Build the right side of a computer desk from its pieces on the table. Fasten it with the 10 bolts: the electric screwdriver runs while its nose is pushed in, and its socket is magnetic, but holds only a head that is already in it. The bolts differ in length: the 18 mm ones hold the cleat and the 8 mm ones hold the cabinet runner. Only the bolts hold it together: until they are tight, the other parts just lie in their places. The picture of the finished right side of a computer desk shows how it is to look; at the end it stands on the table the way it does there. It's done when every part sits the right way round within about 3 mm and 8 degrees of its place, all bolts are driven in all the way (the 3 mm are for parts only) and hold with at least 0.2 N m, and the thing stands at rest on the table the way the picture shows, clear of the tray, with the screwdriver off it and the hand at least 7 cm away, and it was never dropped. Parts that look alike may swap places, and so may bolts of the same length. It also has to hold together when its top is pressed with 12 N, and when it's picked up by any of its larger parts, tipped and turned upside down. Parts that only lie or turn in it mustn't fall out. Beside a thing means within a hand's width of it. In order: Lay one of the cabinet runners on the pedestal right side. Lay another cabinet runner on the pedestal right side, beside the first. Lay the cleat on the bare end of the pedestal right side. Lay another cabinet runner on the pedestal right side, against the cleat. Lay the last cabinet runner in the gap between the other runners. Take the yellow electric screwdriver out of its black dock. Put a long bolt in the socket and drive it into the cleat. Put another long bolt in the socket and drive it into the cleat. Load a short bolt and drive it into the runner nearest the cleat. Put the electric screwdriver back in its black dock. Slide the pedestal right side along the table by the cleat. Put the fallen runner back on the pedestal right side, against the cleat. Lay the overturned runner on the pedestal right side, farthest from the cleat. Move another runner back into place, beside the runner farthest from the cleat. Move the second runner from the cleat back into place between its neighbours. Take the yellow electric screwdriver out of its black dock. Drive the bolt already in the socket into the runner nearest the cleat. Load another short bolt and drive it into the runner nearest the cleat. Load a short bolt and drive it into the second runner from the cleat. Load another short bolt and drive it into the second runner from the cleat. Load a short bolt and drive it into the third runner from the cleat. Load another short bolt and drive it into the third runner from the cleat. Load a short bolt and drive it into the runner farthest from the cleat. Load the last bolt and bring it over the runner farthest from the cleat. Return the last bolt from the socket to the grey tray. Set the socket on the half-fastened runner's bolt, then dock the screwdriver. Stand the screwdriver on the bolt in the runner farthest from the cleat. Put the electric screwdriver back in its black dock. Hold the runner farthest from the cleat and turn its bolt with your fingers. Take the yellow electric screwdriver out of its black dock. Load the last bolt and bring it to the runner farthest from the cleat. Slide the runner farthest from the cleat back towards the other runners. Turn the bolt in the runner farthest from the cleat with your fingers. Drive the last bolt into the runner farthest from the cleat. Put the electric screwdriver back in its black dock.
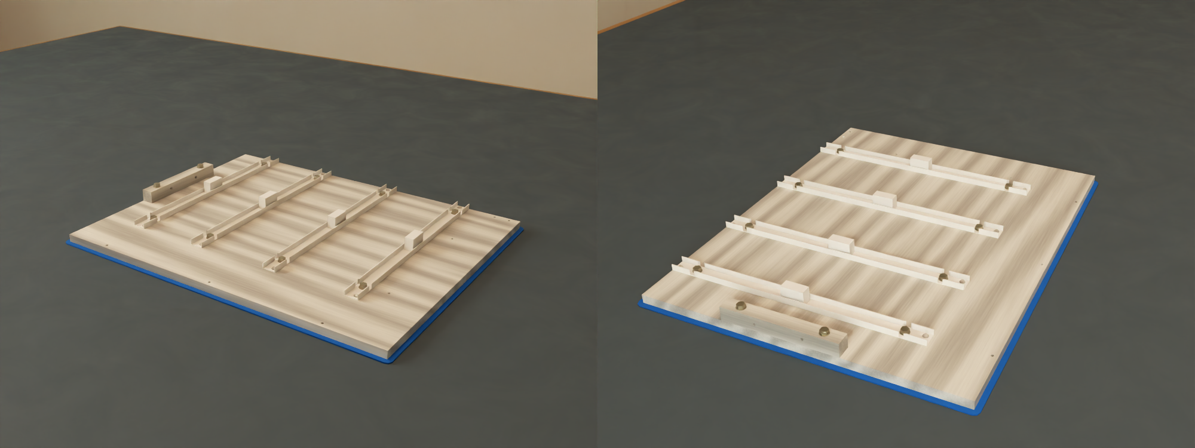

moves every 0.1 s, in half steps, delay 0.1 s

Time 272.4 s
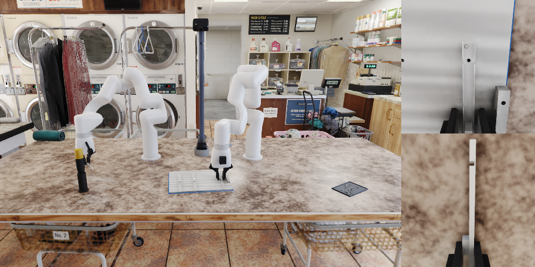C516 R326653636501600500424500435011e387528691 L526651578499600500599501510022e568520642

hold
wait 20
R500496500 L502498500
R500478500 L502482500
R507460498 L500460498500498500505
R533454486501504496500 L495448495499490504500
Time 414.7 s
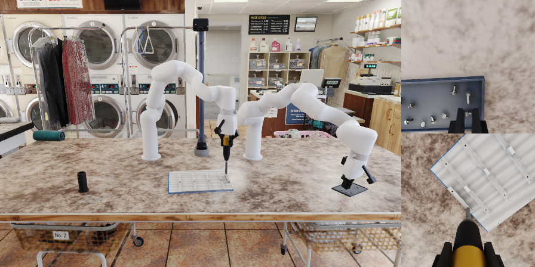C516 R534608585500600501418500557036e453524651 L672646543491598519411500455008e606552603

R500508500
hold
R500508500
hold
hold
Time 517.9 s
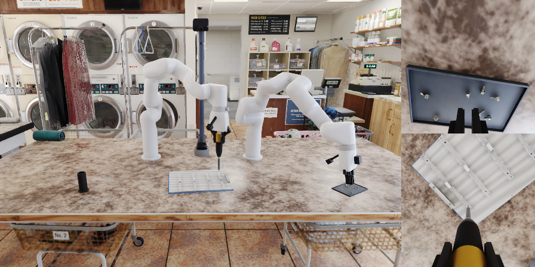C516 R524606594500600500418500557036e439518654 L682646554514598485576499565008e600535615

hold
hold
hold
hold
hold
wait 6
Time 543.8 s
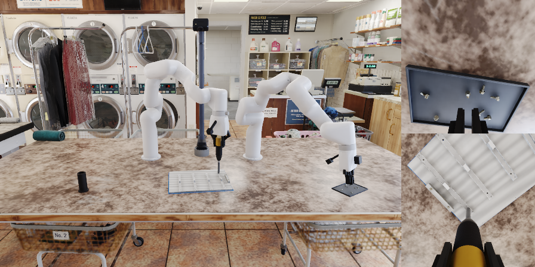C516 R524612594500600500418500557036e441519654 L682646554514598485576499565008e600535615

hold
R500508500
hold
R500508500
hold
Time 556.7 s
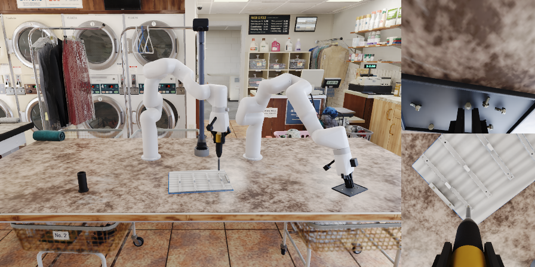C516 R524607594500600500418500557036e440518654 L683651554523594475574499567008e601535615

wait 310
R500500500
R500506500
R500510500
R498510500
R500508500
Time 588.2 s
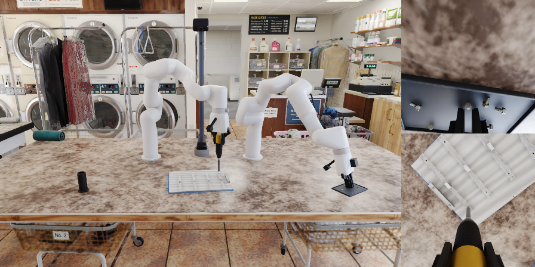C516 R524608594500600500418500557036e440518654 L683651554523594475574499567008e601535615

R500508500
R500506500
R500502498
R500502500
hold
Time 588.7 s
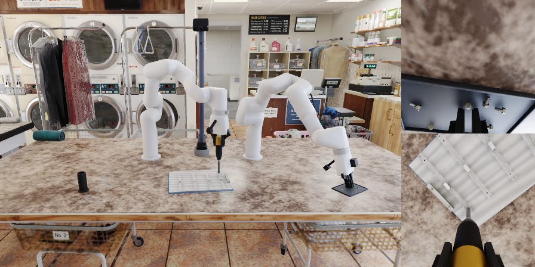C516 R524611594500600500418500557036e441519654 L683651554523594475574499567008e601535615

hold
hold
hold
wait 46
R500500500
hold
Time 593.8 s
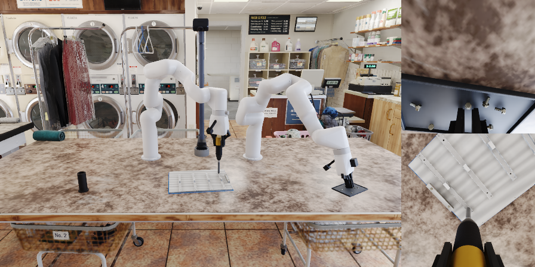C516 R524611594500600500418500557036e441519654 L683651554523594475574499567008e601535615

R499500498
R500498498
hold
R501498502
hold
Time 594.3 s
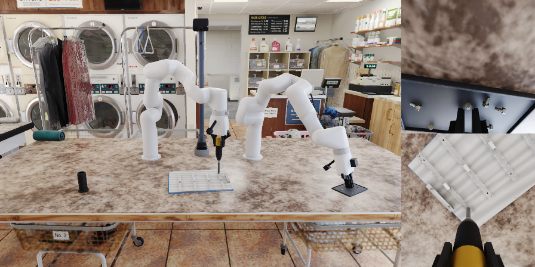C516 R524611594500600500418500558036e441519654 L683651554523594475574499567008e601535615

R500498502
R498498500
hold
hold
hold
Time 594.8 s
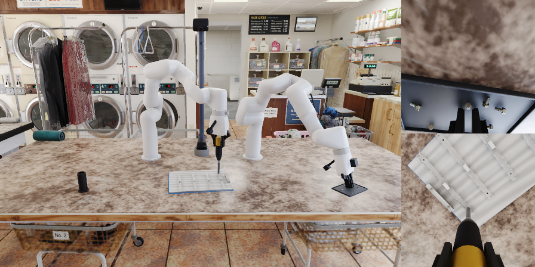C516 R524611594500600500418500557036e441519654 L683651554523594475574499567008e601535615

R500498500
R490520499
hold
R500502500501500502500
hold
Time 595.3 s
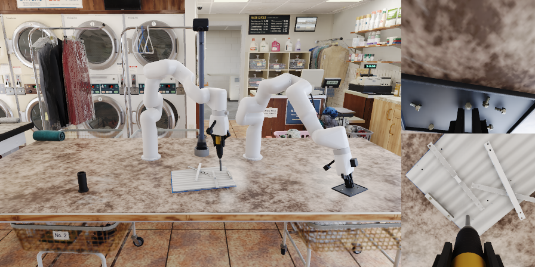C516 R524612594501600500418500557035e441519654 L683651554523594475574499567008e601535615

hold
hold
hold
hold
hold
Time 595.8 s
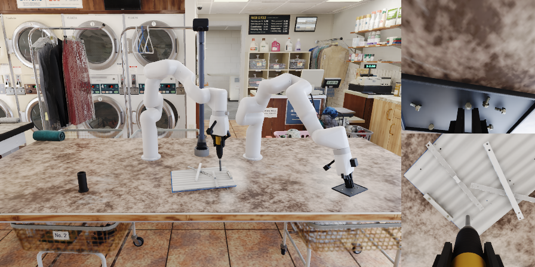C516 R524612594500600500418500558035e441519654 L683651554523594475574499567008e601535615

hold
hold
hold
hold
hold
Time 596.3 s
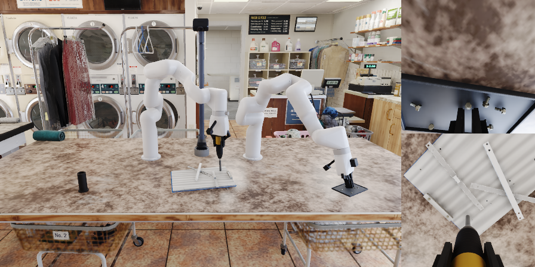C516 R524612594500600500418500558035e441519654 L683651554523594475574499567008e601535615

hold
hold
hold
hold
hold
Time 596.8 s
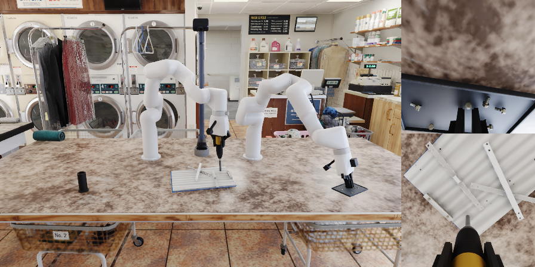C516 R524612594500600500418500558035e441519654 L683651554523594475574499567008e601535615

hold
hold
hold
hold
hold
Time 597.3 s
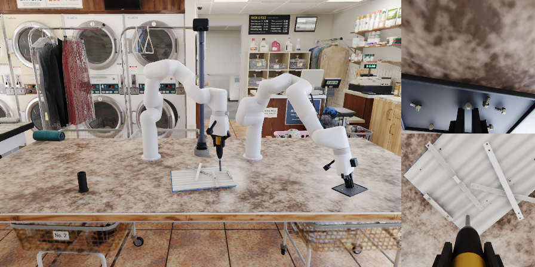C516 R524612594500600500418500558035e441519654 L683651554523594475574499567008e601535615

hold
hold
hold
hold
hold
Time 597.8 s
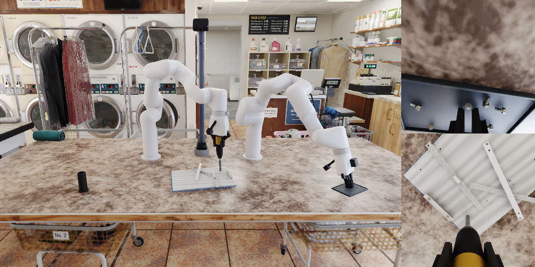C516 R524612594500600500418500558035e441519654 L683651554523594475574499567008e601535615

hold
hold
hold
hold
hold
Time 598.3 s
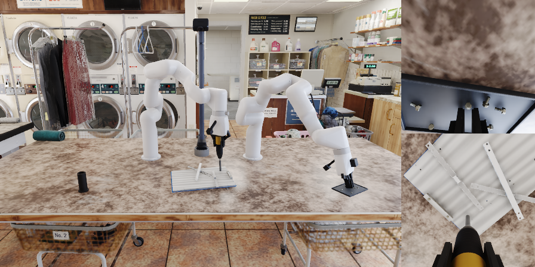C516 R524612594500600500418500558035e441519654 L683651554523594475574499567008e601535615

hold
hold
hold
hold
hold
hold
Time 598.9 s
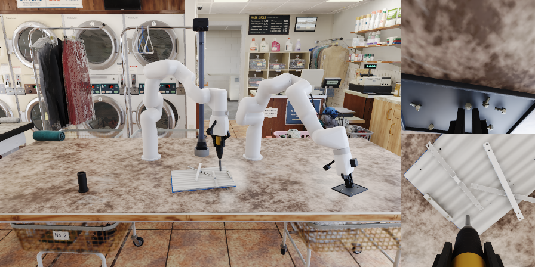C516 R524612594500600500418500558035e441519654 L683651554523594475574499567008e601535615

hold
hold
hold
hold
hold
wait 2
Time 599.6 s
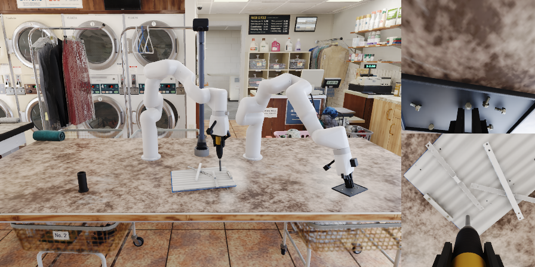C516 R524612594500600500418500558035e441519654 L683651554523594475574499567008e601535615

hold
hold
hold
hold
hold
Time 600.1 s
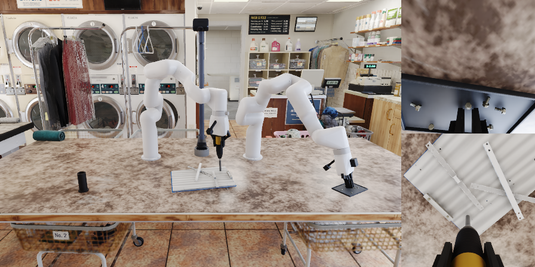C516 R524612594500600500418500558035e441519654 L683651554523594475574499567008e601535615

hold
hold
hold
hold
hold
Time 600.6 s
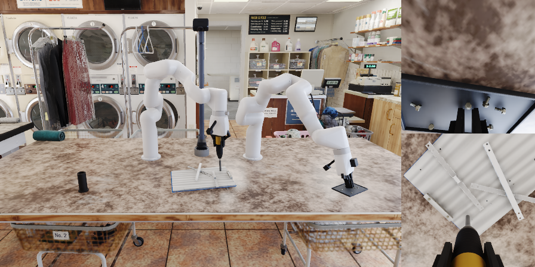C516 R524612594500600500418500558035e441519654 L683651554523594475574499567008e601535615

hold
hold
hold
hold
hold
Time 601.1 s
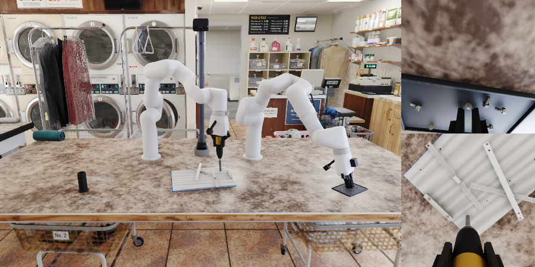C516 R524612594500600500418500558035e441519654 L683651554523594475574499567008e601535615

hold
hold
hold
hold
hold
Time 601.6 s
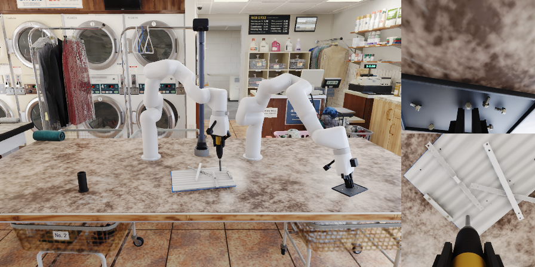C516 R524612594500600500418500558035e441519654 L683651554523594475574499567008e601535615

hold
hold
hold
hold
hold
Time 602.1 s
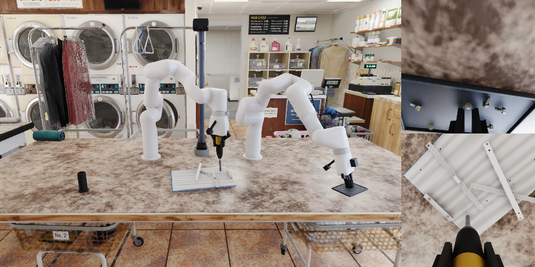C516 R524612594500600500418500558035e441519654 L683651554523594475574499567008e601535615

hold
hold
hold
hold
hold
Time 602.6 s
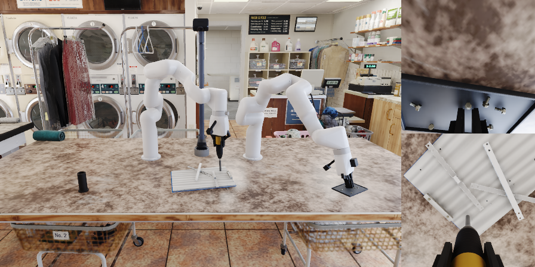C516 R524612594500600500418500558035e441519654 L683651554523594475574499567008e601535615

hold
hold
hold
hold
hold
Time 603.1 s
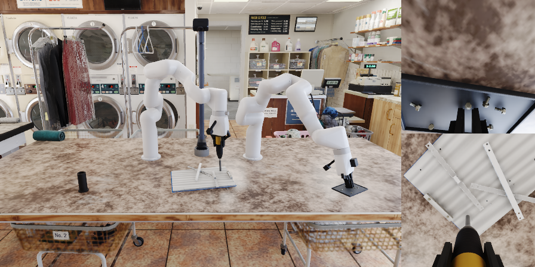C516 R524612594500600500418500558035e441519654 L683651554523594475574499567008e601535615

hold
hold
hold
hold
hold
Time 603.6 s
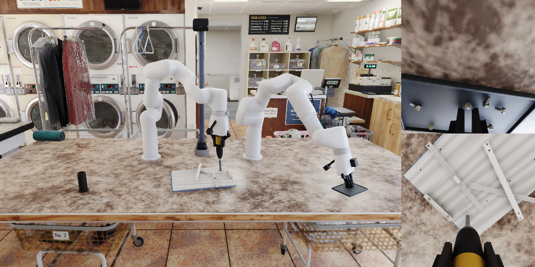C516 R524612594500600500418500558035e441519654 L683651554523594475574499567008e601535615

hold
hold
hold
hold
hold
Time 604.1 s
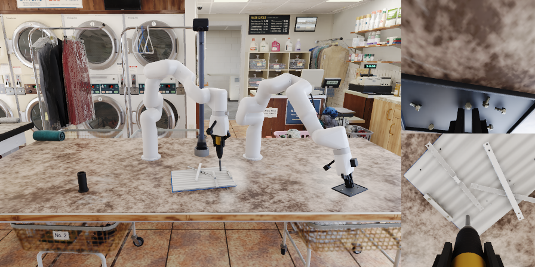C516 R524612594500600500418500558035e441519654 L683651554523594475574499567008e601535615

hold
hold
hold
hold
hold
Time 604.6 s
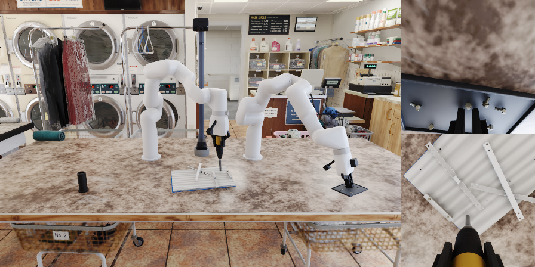C516 R524612594500600500418500558035e441519654 L683651554523594475574499567008e601535615

hold
hold
hold
hold
hold
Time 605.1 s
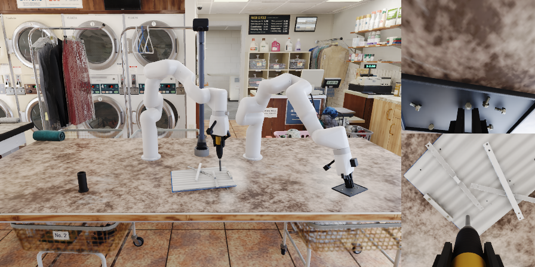C516 R524612594500600500418500558035e441519654 L683651554523594475574499567008e601535615

hold
hold
hold
hold
hold
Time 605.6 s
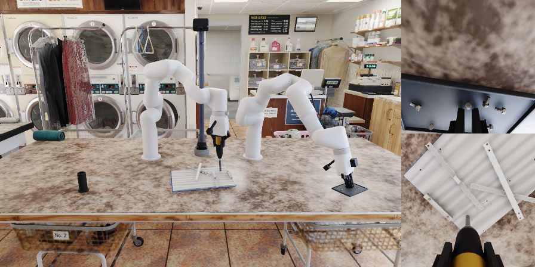C516 R524612594500600500418500558035e441519654 L683651554523594475574499567008e601535615

hold
hold
hold
hold
hold
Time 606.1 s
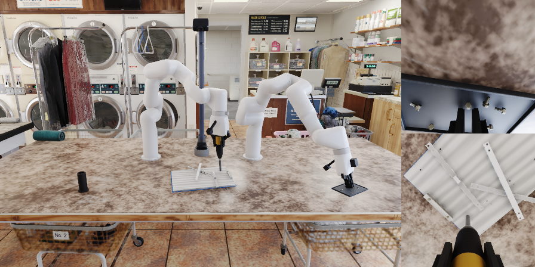C516 R524612594500600500418500558035e441519654 L683651554523594475574499567008e601535615

hold
hold
hold
hold
hold
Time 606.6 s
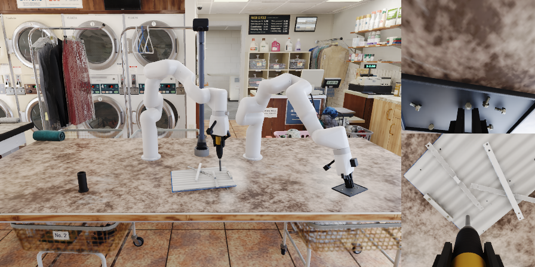C516 R524612594500600500418500558035e441519654 L683651554523594475574499567008e601535615

hold
hold
hold
hold
hold
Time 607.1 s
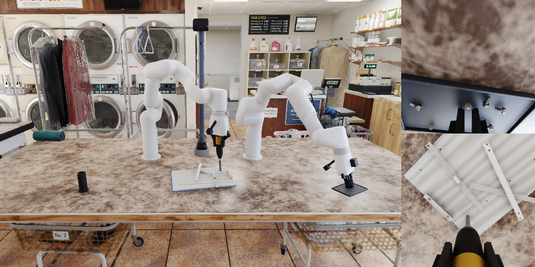C516 R524612594500600500418500558035e441519654 L683651554523594475574499567008e601535615

hold
hold
hold
hold
hold
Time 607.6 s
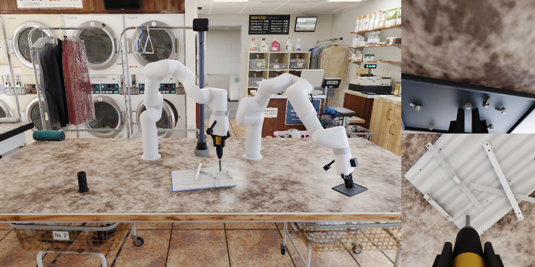C516 R524612594500600500418500558035e441519654 L683651554523594475574499567008e601535615

hold
hold
hold
hold
hold
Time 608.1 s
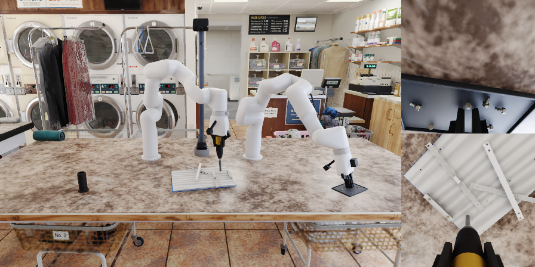C516 R524612594500600500418500558035e441519654 L683651554523594475574499567008e601535615

hold
hold
hold
hold
hold
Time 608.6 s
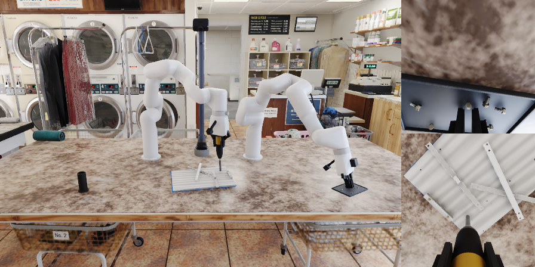C516 R524612594500600500418500558035e441519654 L683651554523594475574499567008e601535615

hold
hold
hold
hold
hold
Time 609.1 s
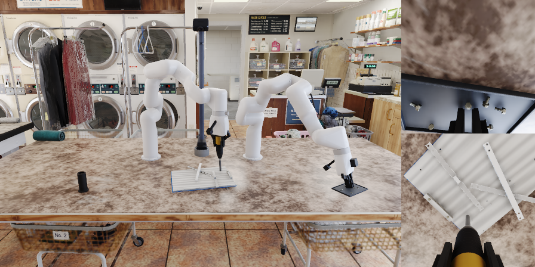C516 R524612594500600500418500558035e441519654 L683651554523594475574499567008e601535615

hold
hold
hold
hold
hold
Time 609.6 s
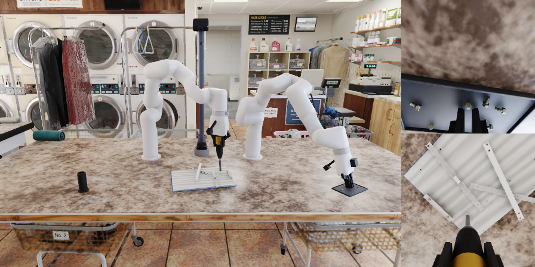C516 R524612594500600500418500558035e441519654 L683651554523594475574499567008e601535615

hold
hold
hold
hold
hold
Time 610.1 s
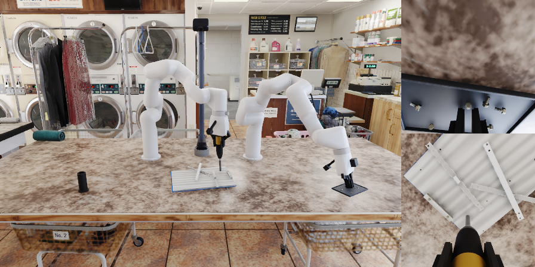C516 R524612594500600500418500558035e441519654 L683651554523594475574499567008e601535615

hold
hold
hold
hold
hold
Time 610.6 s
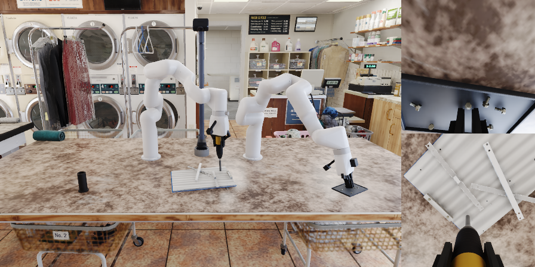C516 R524612594500600500418500558035e441519654 L683651554523594475574499567008e601535615

hold
hold
hold
hold
hold
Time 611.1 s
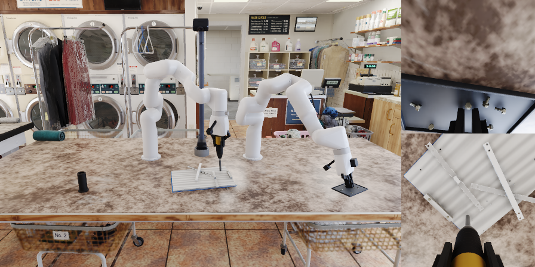C516 R524612594500600500418500558035e441519654 L683651554523594475574499567008e601535615

hold
hold
hold
hold
hold
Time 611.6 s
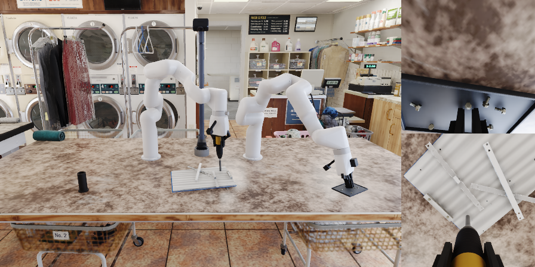C516 R524612594500600500418500558035e441519654 L683651554523594475574499567008e601535615

hold
hold
hold
hold
hold
